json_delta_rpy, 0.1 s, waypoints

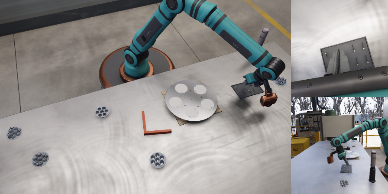R 474 618 48, -43 -13 -89, -29 96 0, 6. Base. Camera 1384 88 1046, -63 -1 -78, -2 100 0

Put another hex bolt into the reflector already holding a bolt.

{"arm": {"position": {"x": 82.5, "y": -96.2, "z": 29.7}, "rotation": {"roll": 5.0, "pitch": -15.1, "yaw": 9.7}, "grip": 0.00}, "base": {"forward": 0.2, "left": -0.8, "turn_left": 0.0}}
